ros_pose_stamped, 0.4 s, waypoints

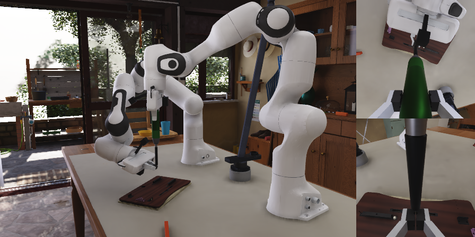R 431 -13 114, -68 68 -26, 71 70 0, 2. L 423 -4 326, 1 -1 -100, -49 -87 0, 33. Camera 863 1145 487, -42 -90 -14, -90 43 -1
right_pose: {position: {x: 0.4314, y: -0.0127, z: 0.1135}, orientation: {x: -0.305, y: -0.733, z: -0.233, w: 0.561}}
right_gripper: {position: 0.0017}
left_pose: {position: {x: 0.4229, y: -0.0037, z: 0.3260}, orientation: {x: 0.967, y: -0.255, z: 0.003, w: 0.002}}
left_gripper: {position: 0.0328}

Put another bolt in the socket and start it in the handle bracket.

right_pose: {position: {x: 0.4313, y: -0.0128, z: 0.1135}, orientation: {x: -0.306, y: -0.735, z: -0.232, w: 0.558}}
right_gripper: {position: 0.0177}
left_pose: {position: {x: 0.4230, y: -0.0037, z: 0.3272}, orientation: {x: 0.968, y: -0.250, z: 0.004, w: 0.002}}
left_gripper: {position: 0.0000}
